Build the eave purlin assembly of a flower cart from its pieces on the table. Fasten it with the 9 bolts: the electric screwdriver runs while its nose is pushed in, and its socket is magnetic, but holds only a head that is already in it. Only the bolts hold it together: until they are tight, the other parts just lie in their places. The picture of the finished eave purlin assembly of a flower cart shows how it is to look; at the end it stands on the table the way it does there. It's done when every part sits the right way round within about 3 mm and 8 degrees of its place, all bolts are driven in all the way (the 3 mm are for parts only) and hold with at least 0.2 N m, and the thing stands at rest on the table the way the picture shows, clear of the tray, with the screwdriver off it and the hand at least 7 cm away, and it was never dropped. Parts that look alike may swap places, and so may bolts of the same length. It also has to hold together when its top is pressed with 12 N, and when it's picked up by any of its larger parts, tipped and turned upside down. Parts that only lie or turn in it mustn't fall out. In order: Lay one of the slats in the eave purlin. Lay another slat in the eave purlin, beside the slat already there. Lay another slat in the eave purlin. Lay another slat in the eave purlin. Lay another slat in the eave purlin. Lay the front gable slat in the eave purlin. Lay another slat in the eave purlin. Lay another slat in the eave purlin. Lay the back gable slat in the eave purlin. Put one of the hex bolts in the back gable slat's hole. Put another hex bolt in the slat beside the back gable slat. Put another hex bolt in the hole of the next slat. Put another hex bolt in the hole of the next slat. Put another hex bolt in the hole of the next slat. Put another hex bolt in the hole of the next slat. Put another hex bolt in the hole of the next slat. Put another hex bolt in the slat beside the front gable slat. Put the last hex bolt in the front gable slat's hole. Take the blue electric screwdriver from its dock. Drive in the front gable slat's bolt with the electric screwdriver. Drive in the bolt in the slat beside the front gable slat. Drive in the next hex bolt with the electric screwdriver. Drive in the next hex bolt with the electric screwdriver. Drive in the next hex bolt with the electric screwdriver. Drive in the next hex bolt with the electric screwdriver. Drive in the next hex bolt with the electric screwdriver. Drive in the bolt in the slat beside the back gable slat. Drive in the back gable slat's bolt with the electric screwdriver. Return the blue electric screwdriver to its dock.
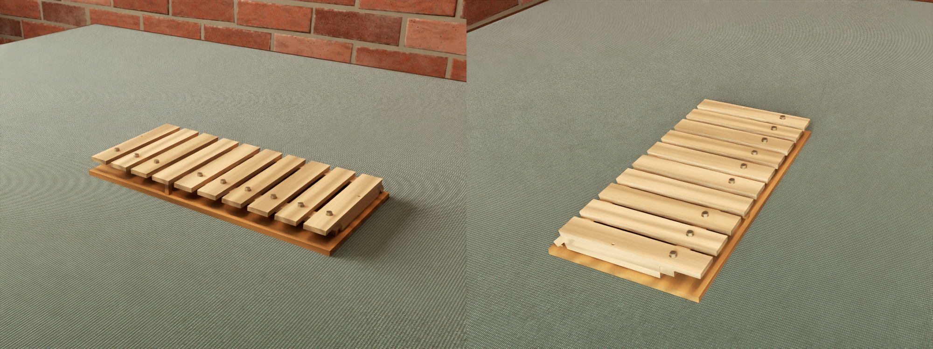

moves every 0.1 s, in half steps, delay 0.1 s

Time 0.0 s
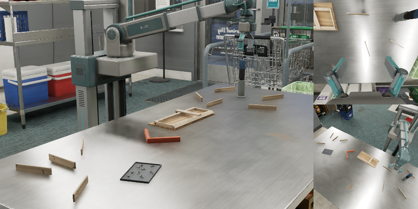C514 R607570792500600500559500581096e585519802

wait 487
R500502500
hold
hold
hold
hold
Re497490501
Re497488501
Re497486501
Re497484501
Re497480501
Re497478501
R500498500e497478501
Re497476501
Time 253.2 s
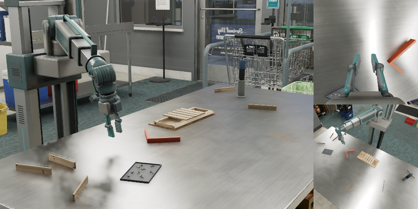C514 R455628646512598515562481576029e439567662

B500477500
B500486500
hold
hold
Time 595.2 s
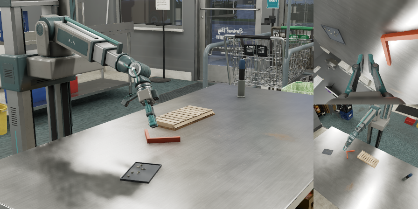C514 R493623652522580445532548582011e462570699

R484504401540568473500
R484502401539570475500
R483504398538572476500
R483506398536574480500
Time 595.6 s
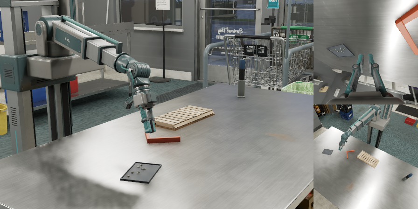C514 R490623635518588457567521571011e463568678

R486508400537574483500
R485508399536574486500
R483506398535576488500
R482506396533578492500
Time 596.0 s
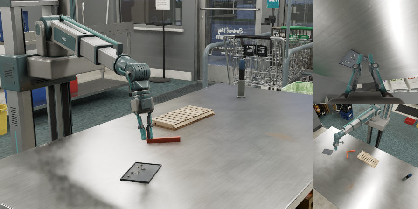C514 R487624619512595470592501540011e466566656

R482506396532578493500
R481508397530578497500
R480510399530578499500
R482512404526574501500
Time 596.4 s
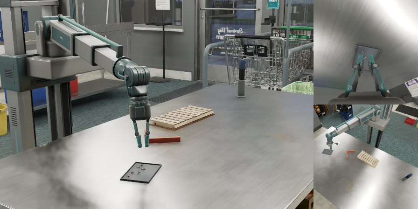C514 R484625602507598484600493497011e467566633

R486512413523566502500
R491514427518556504500
R494512444513544504500
R496512462510530503500
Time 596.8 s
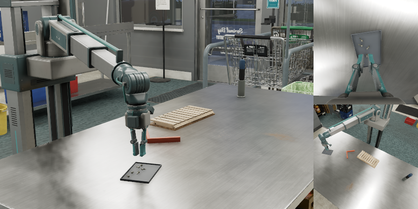C514 R482627588502600496591497459011e469567612

R498512477505518503500
hold
hold
hold
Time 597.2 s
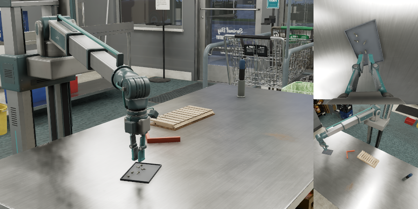C514 R481629583500600500584500446011e470569605

hold
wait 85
R503508504
R505520507501500498500
R507536512
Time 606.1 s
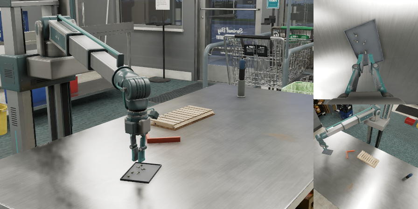C514 R481630583500600500584500446011e470569605

R506546514
R505548513
R502540510
R502530505
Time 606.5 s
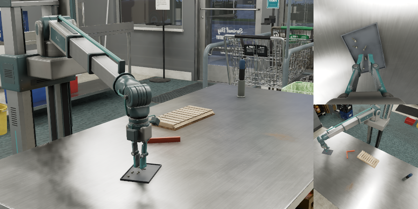C514 R483637585500600500584500446011e470575606

R499522502
R500516500
hold
hold
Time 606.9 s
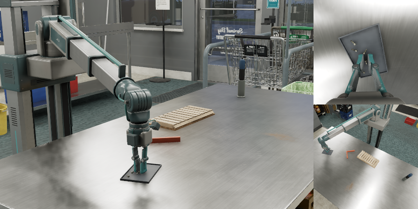C514 R483640586500600500584500446011e470578607

hold
R500502500500500500494
R500502500500500500494
R500502500500500500494
R501502498500500500493
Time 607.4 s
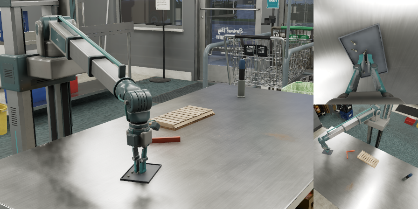C514 R483640586500600500584500446006e470579607

hold
hold
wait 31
R499496502
R499482502500498500500
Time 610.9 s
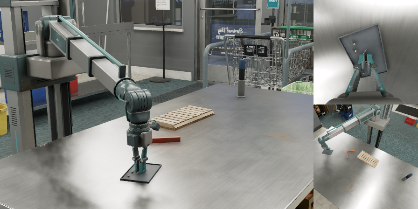C514 R483640585500600500584500446006e471579607

R501466512498490499500
R506456534492472498500
R512456562485454495500
R517462584478438496500
